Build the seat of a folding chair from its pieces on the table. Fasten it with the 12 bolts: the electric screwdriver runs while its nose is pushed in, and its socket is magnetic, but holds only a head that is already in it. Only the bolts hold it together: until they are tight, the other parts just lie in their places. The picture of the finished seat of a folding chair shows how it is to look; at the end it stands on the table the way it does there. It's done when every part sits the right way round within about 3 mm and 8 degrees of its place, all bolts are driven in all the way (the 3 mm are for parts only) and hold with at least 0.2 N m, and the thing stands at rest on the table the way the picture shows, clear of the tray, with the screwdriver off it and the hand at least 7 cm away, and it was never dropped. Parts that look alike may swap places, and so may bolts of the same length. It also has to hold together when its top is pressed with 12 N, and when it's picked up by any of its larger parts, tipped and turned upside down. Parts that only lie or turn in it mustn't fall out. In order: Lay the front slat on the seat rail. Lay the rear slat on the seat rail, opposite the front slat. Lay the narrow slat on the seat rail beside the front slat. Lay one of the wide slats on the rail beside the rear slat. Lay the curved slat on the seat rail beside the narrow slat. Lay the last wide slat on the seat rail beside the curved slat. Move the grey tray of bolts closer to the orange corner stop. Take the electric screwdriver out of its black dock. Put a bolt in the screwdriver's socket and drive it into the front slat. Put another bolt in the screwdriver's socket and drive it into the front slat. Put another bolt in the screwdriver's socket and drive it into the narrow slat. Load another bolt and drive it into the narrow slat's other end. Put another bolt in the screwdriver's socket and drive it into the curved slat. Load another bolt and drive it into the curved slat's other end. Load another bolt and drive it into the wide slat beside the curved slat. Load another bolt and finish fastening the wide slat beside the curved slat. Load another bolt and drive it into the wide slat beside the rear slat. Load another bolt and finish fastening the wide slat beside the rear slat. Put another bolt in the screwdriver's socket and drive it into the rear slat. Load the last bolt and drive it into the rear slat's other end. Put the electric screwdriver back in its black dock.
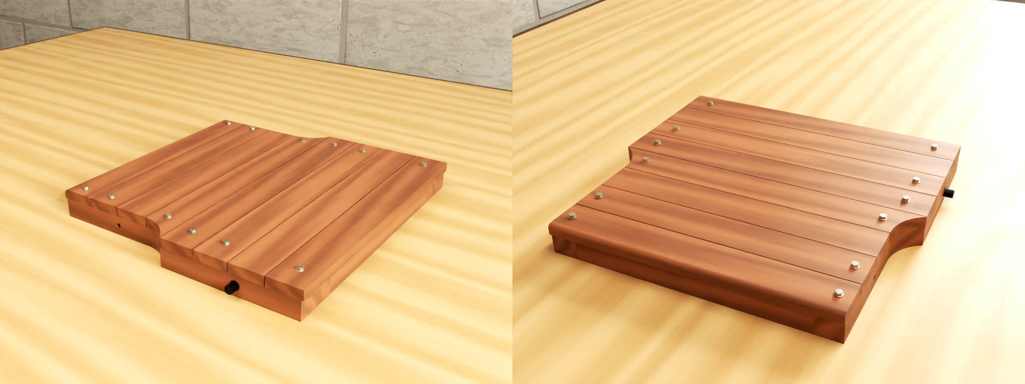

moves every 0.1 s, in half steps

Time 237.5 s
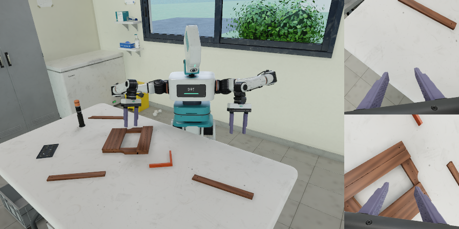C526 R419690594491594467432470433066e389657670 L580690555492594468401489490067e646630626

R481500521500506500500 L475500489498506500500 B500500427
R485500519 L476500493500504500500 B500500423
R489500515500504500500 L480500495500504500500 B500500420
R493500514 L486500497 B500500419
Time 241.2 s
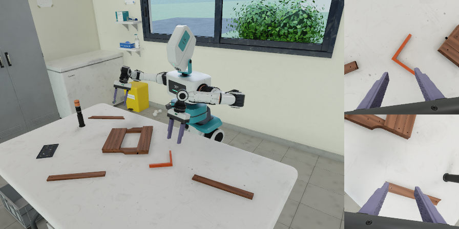C526 R385690682472594480405470490066e412659763 L492691543480596481430500571067e580638560

L554514433493546474500
L554514433495548474500
L556514433497548474500e500498500
L556514433497550474500
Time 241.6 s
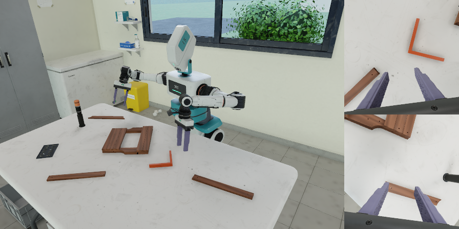C526 R385690682472594480405470490066e412659763 L504695528493598483460512591067e580640560

L554512433499550474500
L556512433501548474500
L554510433501548474500
L553512435503550474500
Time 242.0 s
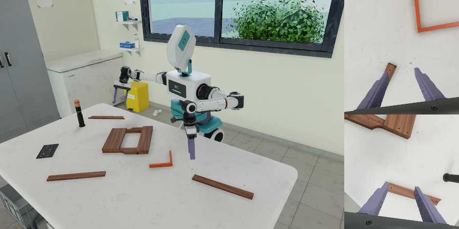C526 R385690682472594480405470490066e412659763 L516697513505599485499515599067e578639559

L554512433505550474500
L552512433507548476500e468488494
L545510440507544478500
L539504452507536482500e474504493
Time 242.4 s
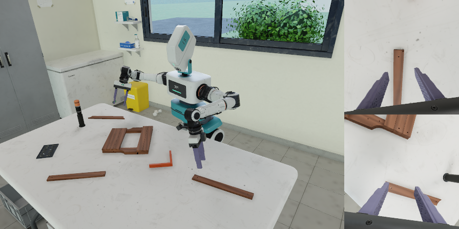C526 R385690682472594480405470490066e412659763 L527700499517598487535506593067e571638558

L530504466505526486500
L519504477502518492500
L509502488502510496500
L502500496
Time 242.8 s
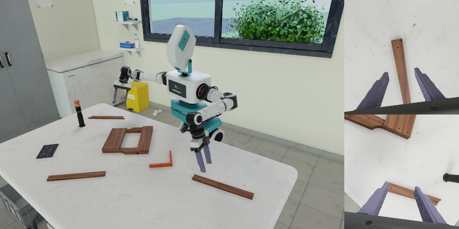C526 R385690682472594480405470490066e412659763 L531700494522597488549500587067e568639557

hold
hold
hold
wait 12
L500502500
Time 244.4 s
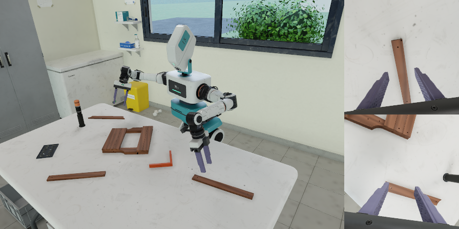C526 R385690682472594480405470490066e412659763 L531700494522597488549500587067e568639557

L502512498
L506524496498500500491
L515540491
L521554487
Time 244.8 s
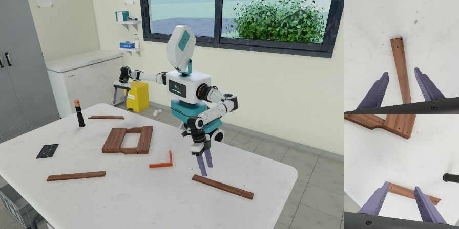C526 R385690682472594480405470490066e412659763 L533707492522597487549501587065e569641556

L521560487
L519560489e510530497
L514550493498500500500
L508538494
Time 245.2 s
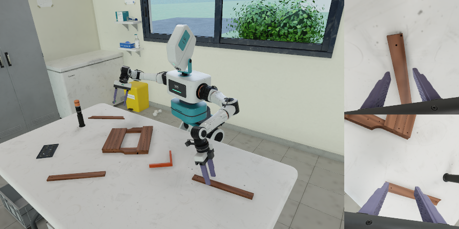C526 R385690682472594480405470490066e412658763 L537719490522597486549501587058e571646556

L504524496
L502516498
hold
hold
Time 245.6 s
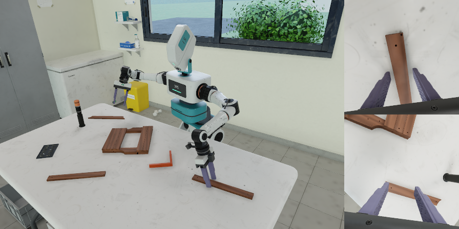C526 R385690682472594480405470490066e412658763 L537722490522597486549501587058e571647556

hold
L500500500
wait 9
L500500500500500500462
hold
hold
hold
hold
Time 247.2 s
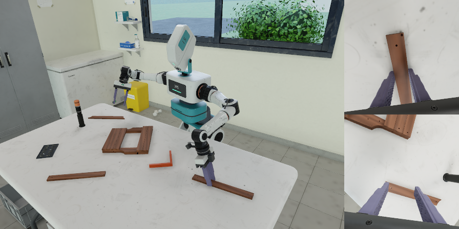C526 R385690682472594480405470490066e412658763 L537722490522597486549501587036e571647556

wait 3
L500498500
L500490500
L500476500
L498450500
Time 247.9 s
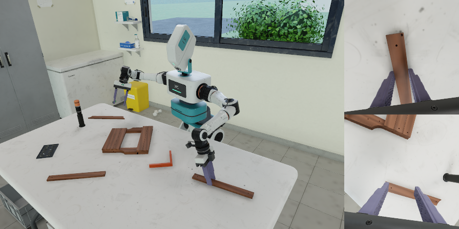C526 R385690682472594480405470490066e412658763 L538719490522597486549501587035e572647556

L496424500
L496406498
L500406498
L500426500
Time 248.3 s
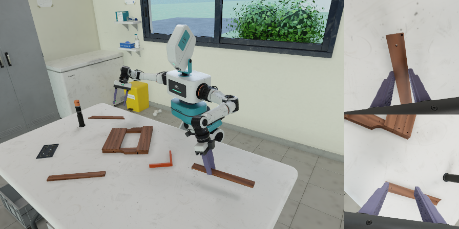C526 R385690682472594480405470490066e412658763 L537701490521597486549502587035e571642556

L500450500
L500476500
hold
hold
L500500500
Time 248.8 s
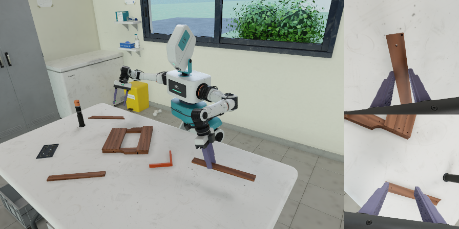C526 R385690682472594480405470490066e412658763 L537694490522597486549501587035e569640557

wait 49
R504500496500498500500 L496496502502502500500
R511500489498494498500 L490490507504506504500
R519500475494488498500 L479480515506514508500
R534498458490480495500 L465468524509522515500
